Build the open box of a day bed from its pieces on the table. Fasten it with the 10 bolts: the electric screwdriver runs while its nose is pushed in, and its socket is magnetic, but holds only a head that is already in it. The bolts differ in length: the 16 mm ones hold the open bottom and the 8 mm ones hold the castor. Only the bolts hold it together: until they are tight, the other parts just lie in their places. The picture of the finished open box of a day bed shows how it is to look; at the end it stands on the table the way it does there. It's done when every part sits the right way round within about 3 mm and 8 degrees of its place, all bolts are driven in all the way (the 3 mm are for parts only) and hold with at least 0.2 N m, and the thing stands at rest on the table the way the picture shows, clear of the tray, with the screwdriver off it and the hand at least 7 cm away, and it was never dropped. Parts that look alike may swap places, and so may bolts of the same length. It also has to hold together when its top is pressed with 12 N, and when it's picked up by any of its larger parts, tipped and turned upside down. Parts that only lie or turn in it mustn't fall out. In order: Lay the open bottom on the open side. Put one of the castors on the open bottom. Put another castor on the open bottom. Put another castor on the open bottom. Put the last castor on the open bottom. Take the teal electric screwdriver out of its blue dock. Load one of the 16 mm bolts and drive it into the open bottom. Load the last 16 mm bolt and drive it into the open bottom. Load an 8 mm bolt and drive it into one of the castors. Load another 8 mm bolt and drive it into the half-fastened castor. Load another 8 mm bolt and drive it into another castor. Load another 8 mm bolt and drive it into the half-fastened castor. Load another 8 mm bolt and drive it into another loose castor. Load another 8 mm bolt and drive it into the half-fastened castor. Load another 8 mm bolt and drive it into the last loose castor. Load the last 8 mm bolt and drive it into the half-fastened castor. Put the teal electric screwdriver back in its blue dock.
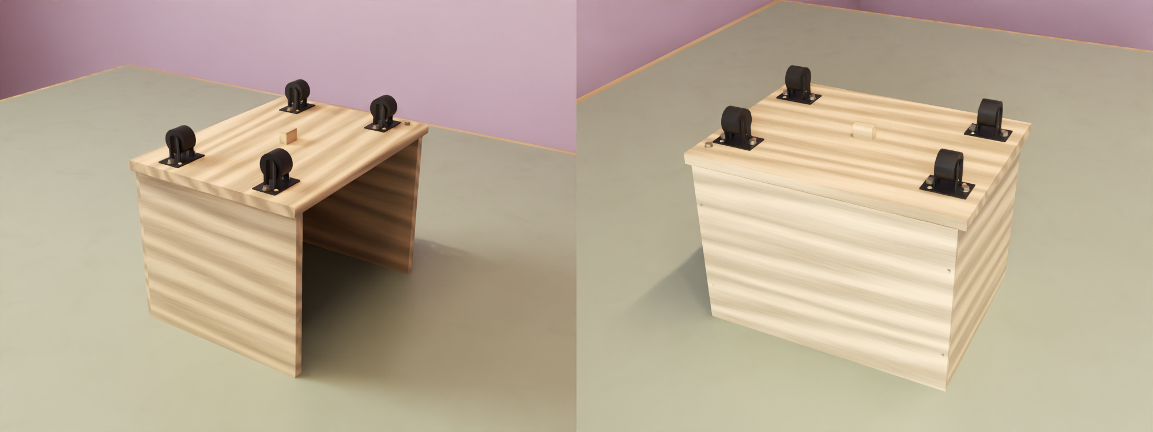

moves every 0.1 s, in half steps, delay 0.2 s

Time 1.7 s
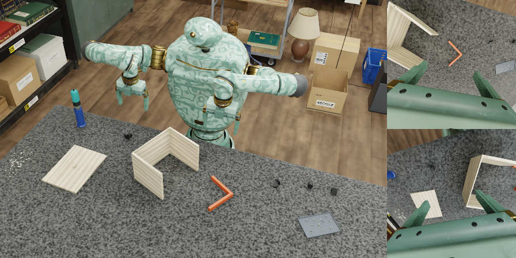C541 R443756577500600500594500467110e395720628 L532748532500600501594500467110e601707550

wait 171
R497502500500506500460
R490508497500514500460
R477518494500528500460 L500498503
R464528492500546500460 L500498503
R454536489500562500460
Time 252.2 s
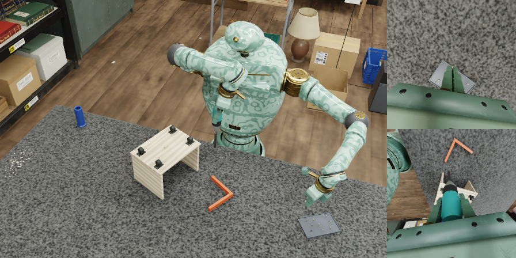C541 R527739537474597504484500401037e491699586 L616811495475596515579512561002e670751547

L398474550527488531500
L401474549525488530500
L399474551527488531500
L401474549527490531500e483514490
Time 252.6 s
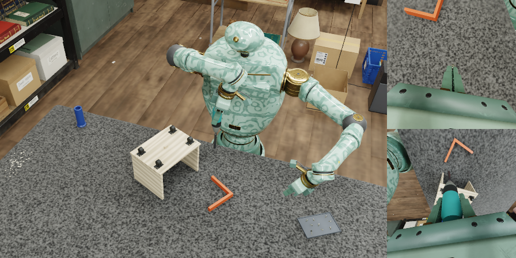C541 R527740537474597504484500401037e491699586 L595806505453584528569516570002e667753545

L401476549527490531500
L401474549528490530500
L402472550531492529500
L405470547529492528500e471548492
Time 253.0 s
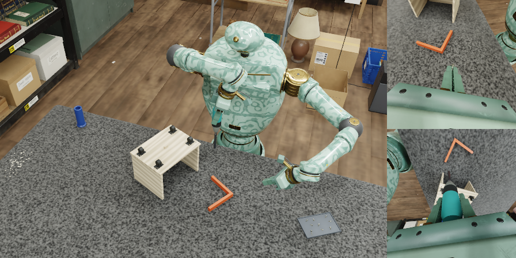C541 R527740537474597504484500401037e491699586 L574801515434565538560515578002e663757542

L405470547529492528500e467566498
L403470549531492529500e458580504
L407468547531494529500e451584509
L410470546527494527500e445588515
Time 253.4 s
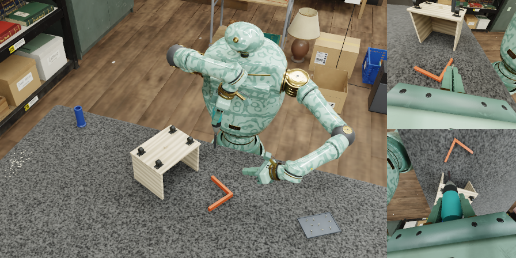C541 R527740537474597504484500401037e491699586 L553795525421542546554509584002e655769541

L415470543525496523500e441582517
L430470536519496518500
L449474527513498512500
L468478517
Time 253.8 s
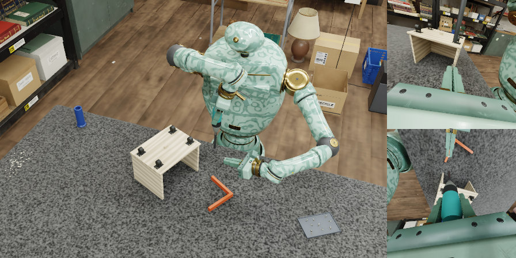C541 R527740537474597504484500401037e491699586 L535789534415518549550502586002e644784544

L483488510
L494494505
hold
hold
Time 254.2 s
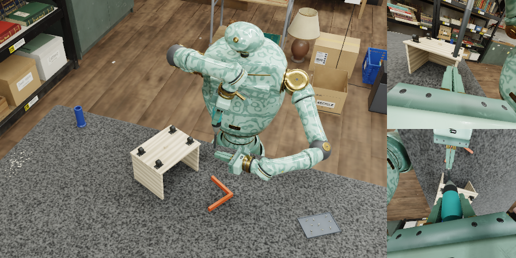C541 R527740537474597504484500401037e491699586 L529785537414512549550500587002e641785543

L502498501
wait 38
R503500502
R506504499
R508508499
R507510500
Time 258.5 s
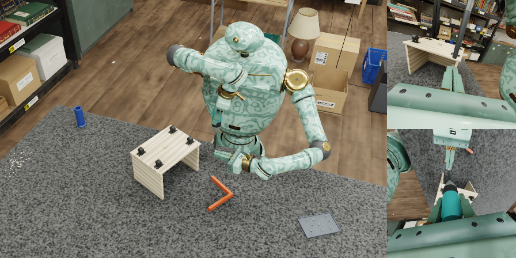C541 R527740537474597504484500401037e491700585 L529785537414513549550500587002e641785543

R504508501
R502506501
R500504500
R498502499
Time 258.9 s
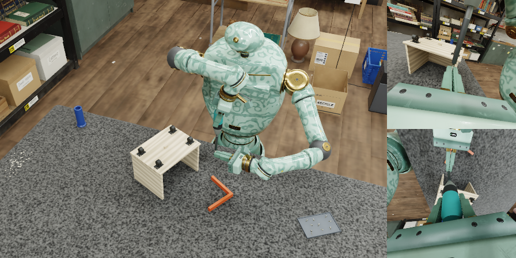C541 R528743537474597504484500401037e491701584 L529785537414513549550500587002e641785543

R502500501
R504498505
R503498507
R496498505
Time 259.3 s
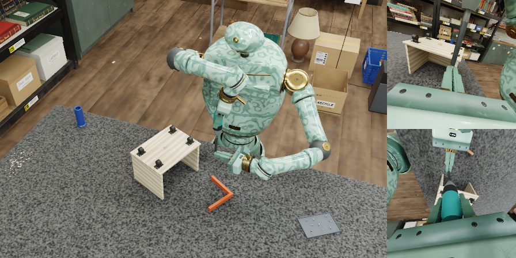C541 R528744537474597504484500401037e491701584 L529785537414513549550500587002e641785543

R497500500
R501500496
R506498499
R505498506
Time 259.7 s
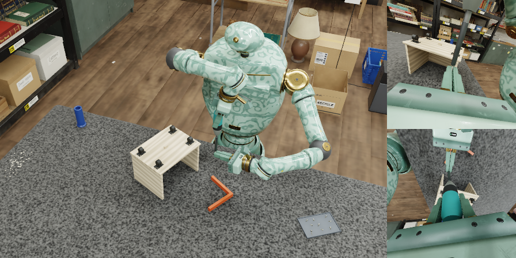C541 R528744537474597504484500401037e491702584 L529785537414513549550500587002e641785543

R501500508498512499500
R499500504500530497500
R500500503501548498500
R502500504501556498500
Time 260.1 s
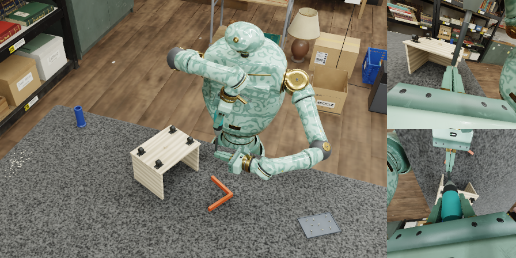C541 R528744537474596505478499403037e491702584 L529785537414513549550500587002e641785543

R504498505500562500500
R503498507500568500500
R504498505500572500500
R504498505498572499500e495508496
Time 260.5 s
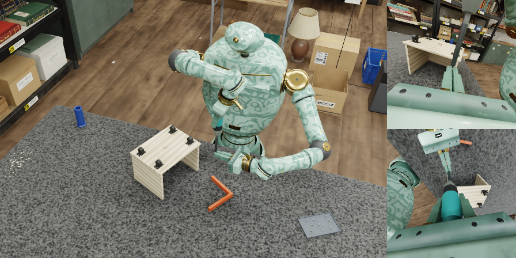C541 R529744538479596516439500420037e493703582 L529785537414513549550500587001e641785543

R504498505500572500500
R505498504500570500500
R505496504500566500500
R505498504500560500500
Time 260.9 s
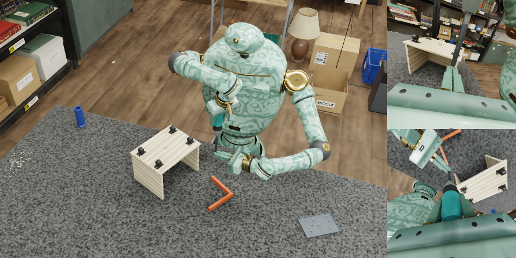C541 R529744538490597524408500462037e491706581 L529785537414513549550500587001e641785543

R503498502500552500500
R502500501500544500500
R502498501500532500500
R502498501500520500500
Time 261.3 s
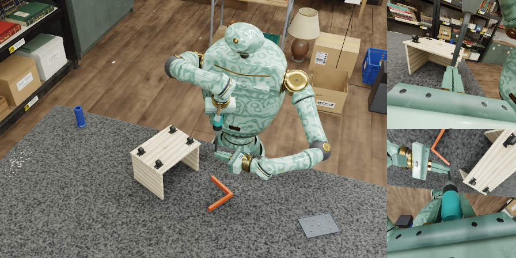C541 R530744538500597526400500503037e487710580 L529785537414513549550500587002e641785543

R502498501500510500500
hold
hold
hold
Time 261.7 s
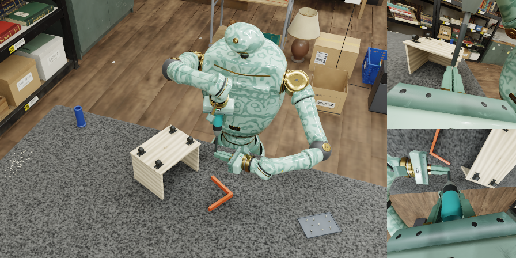C541 R531744538504596526401500516037e486711580 L529785537414513549550500587002e641785543

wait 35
R500496503
hold
R499496502500484500500
R499496502500468500500
R499496502499458502500
R499496502499460502500
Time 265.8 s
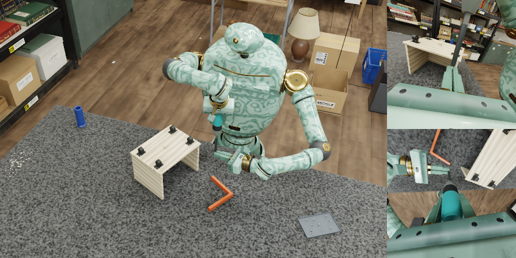C541 R530744538501596526400500505037e488709580 L529785537414513549550500587002e641785543

R499496502500472500500
R499496502
hold
hold
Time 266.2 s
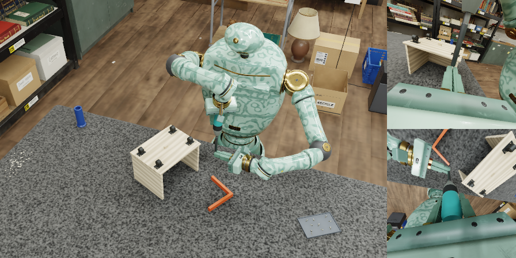C541 R530744538496596526401500484037e490707581 L529785537414512549550500587001e641785543

hold
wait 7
L500500503500500500515
L500500503500500500510
hold
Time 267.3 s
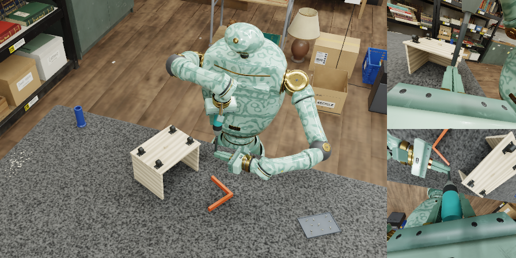C541 R530744538496596526401500485037e490707581 L529785537414513549550500587009e641785543

L500498500
R500494503
R500488503
R496478505 L503498500
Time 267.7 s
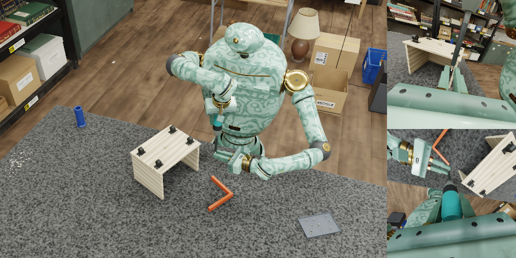C541 R530744538496596526401500485037e490707581 L529785537414513549550500587011e641785543

R490470510498496499500 L510502497
R480466520498492499500 L519508491497500500500
R463468538500488500500e464464533 L532516483492500497500
R445474552500482500500 L547522472485502494500
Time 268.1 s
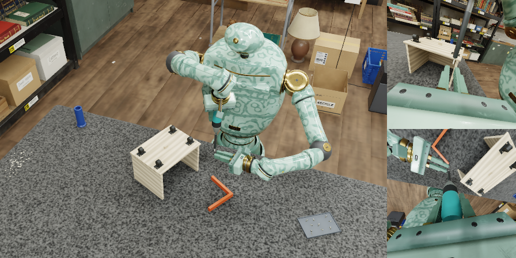C541 R528740540496597525401500483037e490704583 L530786536414513549550500587011e641785543

R432484564500478500500 L564526460475504490500
R425494570500476500500 L572532451466506485500
R425498570502474501500 L578532443458510482500
R424496571502474501500 L584532442454512479500
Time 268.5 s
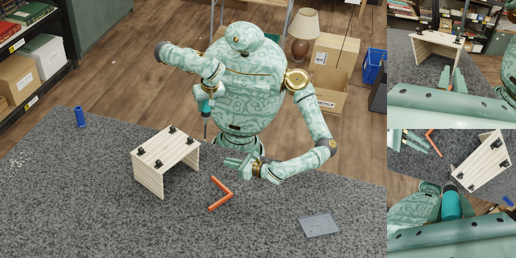C541 R514736552492597524405500468037e473698594 L543792528416527548552511585011e648781544

R426496572500474500500 L584530442455514477500
R426496572500474500500 L585532440455516477500
R424498571500474500500 L585532440456518476500
R427500568500474500500 L589532438456520476500
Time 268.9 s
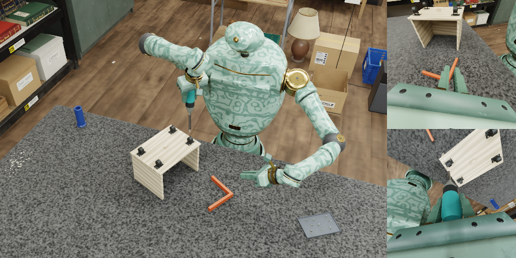C541 R498736567487597522413500450037e458697608 L561799515427553542563529572011e654773542

R437506560502478501500 L587532437459522475500
R449512550502484501500 L590532437460524474500
R467520533500490500500 L590532437463524473500
R482526519500494500500 L590530437463526473500
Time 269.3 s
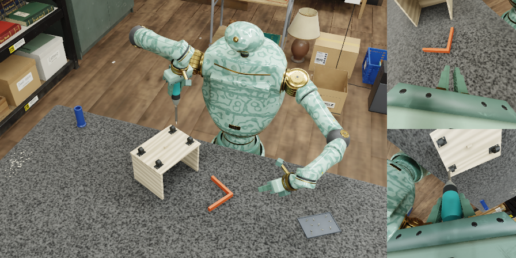C541 R486737579484597520421500438037e450698621 L577805504441574534576535555011e655769541

R494526508 L588528435464528472500
R500524503 L588526435465530470500
R502516501 L589526438468530469500
R500510500 L589528438471530469500
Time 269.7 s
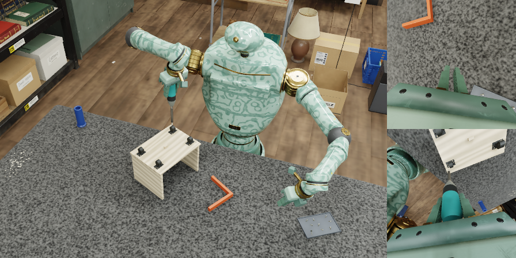C541 R482744582483597519424500435037e445702625 L599812488466592520592529526011e655764540

L587528437472530467500
L581528442476528468500
L568532453480524473500
L550536465485518479500
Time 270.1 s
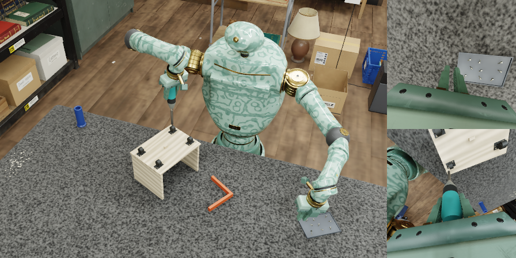C541 R482745582483597519424500435037e444703625 L615818477487599508599513505011e653764539

L529538477489510487500
L514534488
L504524495497502498500
L501514498
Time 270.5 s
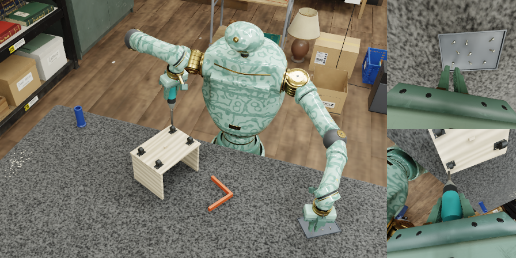C541 R482745582483597519424500435037e444703625 L625826470500600501600500493011e650767538

hold
hold
hold
hold
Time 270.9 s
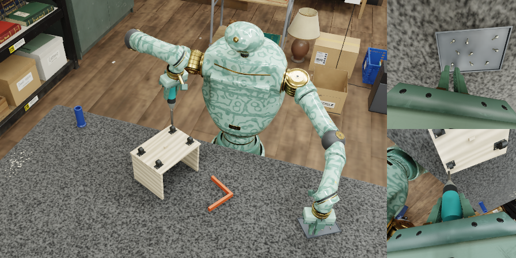C541 R482745582483597519424500435037e444703625 L625828470500600500600500493011e649767538

hold
hold
hold
hold
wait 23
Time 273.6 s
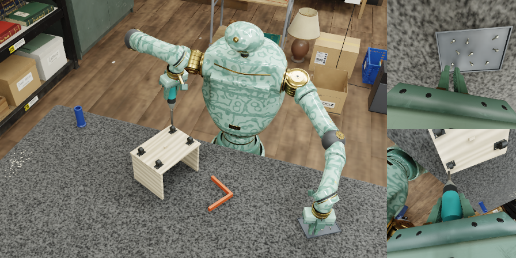C541 R482745582483597519424500435037e444703625 L625828470500600500600500493011e649767538

hold
hold
hold
hold
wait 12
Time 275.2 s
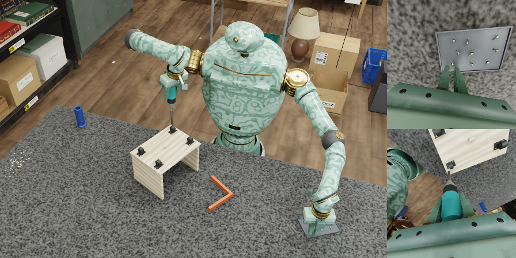C541 R482745582483597519424500435037e444703625 L625828470500600500600500493011e649767538

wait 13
R502500501 L500500503
L501500506
R502502504 L501502506
R502502504 L501504506
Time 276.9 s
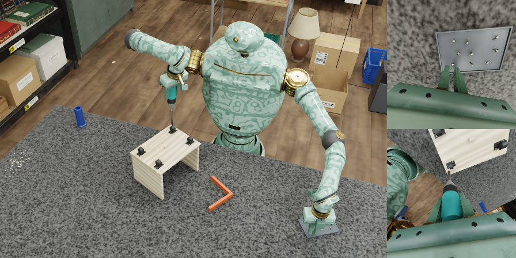C541 R482746582483597519424500435037e444704625 L625828470500600500600500493011e650767538

R502502501 L501506506
L500506503
R503498500 L500506503
R503498502 L500504503500498500496
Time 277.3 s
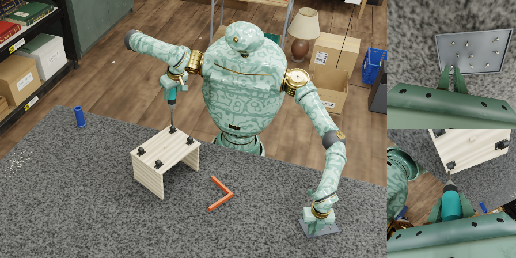C541 R483747582483597519424500435037e444704624 L625830471500600500600500493011e650768539

R502498504
R501498506
R496498505 L500500503
R494498501 L501500506
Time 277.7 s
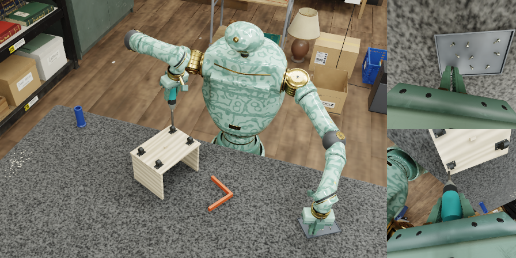C541 R483747582483597519424499435037e444704625 L625830471501600500600499494007e650768539

R498498496 L501500508
R502498494 L502500511
R506498499 L500500510
R506500502 L500500507500500500503
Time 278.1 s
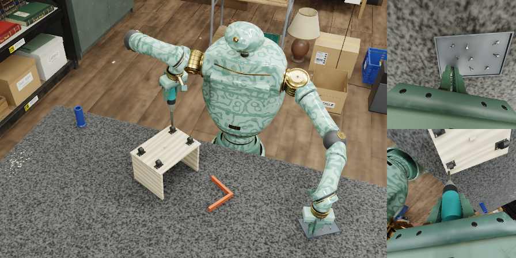C541 R482747582484597519424500435037e443704625 L625830472501600500600499494007e651769539

hold
R499502502
L502496501
L500492500
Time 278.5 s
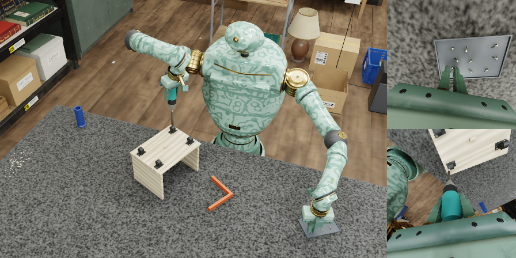C541 R483747582483597519424499435037e444704624 L625830473501600500600499494009e653769540

L500488497
L499488494
L499490494
L499494494
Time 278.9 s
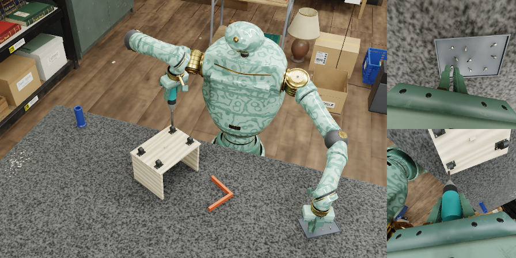C541 R483747582483597519424499435037e444704624 L625829473501600500600499493009e652768540

hold
hold
hold
hold
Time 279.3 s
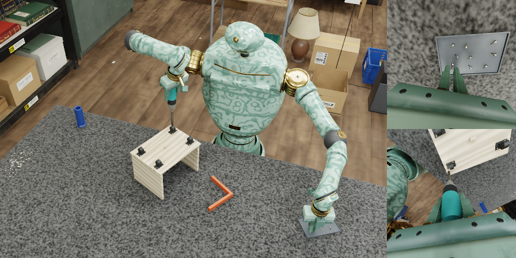C541 R482748582483597519424500435037e444705624 L625828472501600500600499493009e652768539

hold
hold
hold
hold
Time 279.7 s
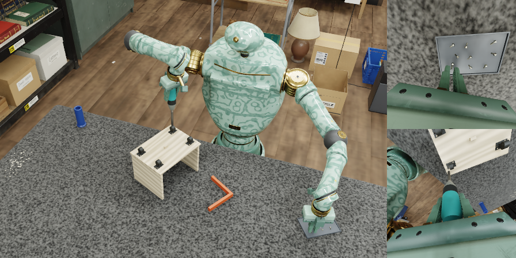C541 R483747582483597519424500435037e444705624 L625828472501600500600499493009e652768539

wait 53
R502500501 L500500500500502500500
R502504501 L500504500
R502508501 L500508500
R500512503 L500510500500502500500
R500512503 L500508500
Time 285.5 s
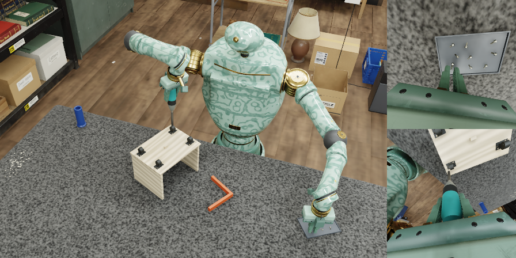C541 R483748582483597519424500435037e443705624 L625829472501600500600499493009e651768539

R500512500 L500506500499502502491
R500512500
R500510500
R500510500 L500502500
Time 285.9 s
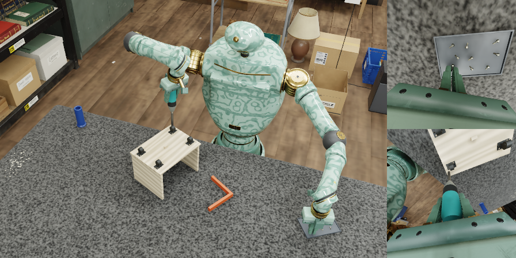C541 R483750582483597519424499435037e443706624 L625830472500600500600500491002e651769539

hold
hold
hold
R497512500
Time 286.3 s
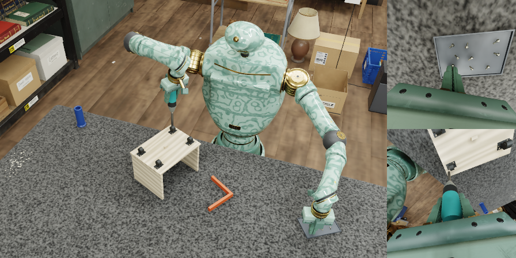C541 R483750582482597519424499435037e443706623 L625830472500600500600500491002e651769539

hold
hold
hold
R500512500
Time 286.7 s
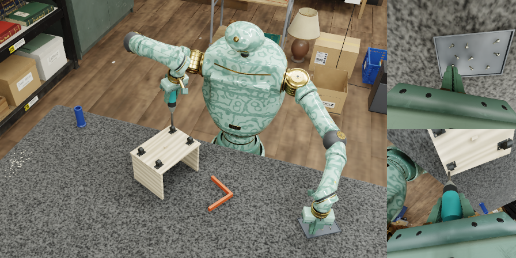C541 R483750582483597519424499435037e443706624 L625830472500600500600500491002e651769539

hold
hold
hold
hold
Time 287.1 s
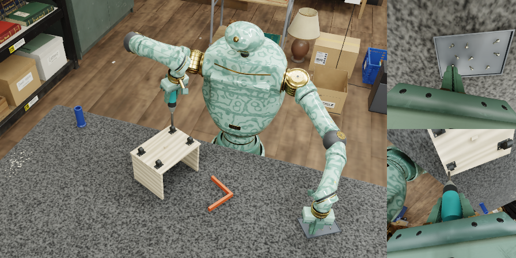C541 R483751582482597519424499435037e443706623 L625830472500600500600500491002e651769539

hold
hold
hold
hold
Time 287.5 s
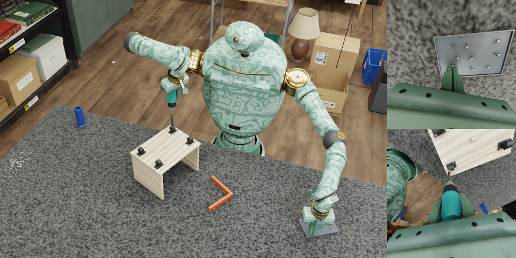C541 R483751582482597519424499435037e443706623 L625830472500600500600500491002e651769539

hold
hold
R500512500
hold
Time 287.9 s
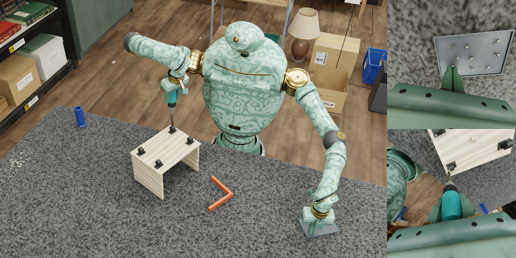C541 R483751582482597519424499435037e443707623 L625830472500600500600500491002e651769539

hold
R497510500
hold
hold
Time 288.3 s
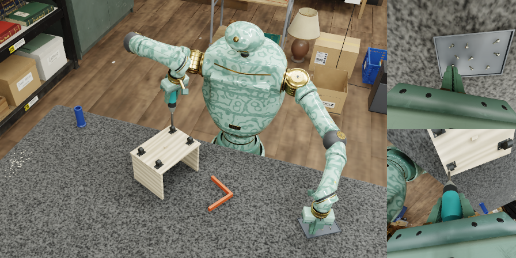C541 R483751582482597519424499435037e443707623 L625830472500600500600500491002e651769539

R500510500
hold
R500510500
hold
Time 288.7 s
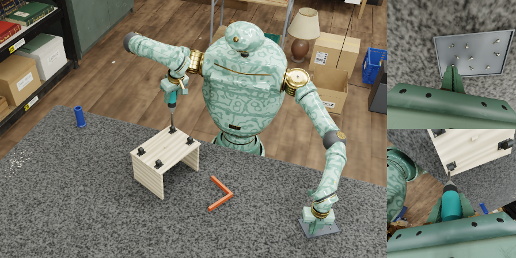C541 R483751582482597519424499435037e443707623 L625830472500600500600500491002e651769539

hold
hold
R500512500
hold
